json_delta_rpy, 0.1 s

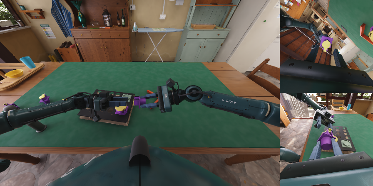R 398 -17 189, 9 94 -34, 97 0 25, 33. L 401 72 190, 0 -100 0, 87 0 -49, 49. Base. Head 0 44. Camera 111 0 526, 72 0 -70, 0 -100 0

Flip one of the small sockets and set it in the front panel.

{"right": {"grip": 0.00}, "left": {"position": {"x": 0.0, "y": -2.0, "z": 0.0}}}
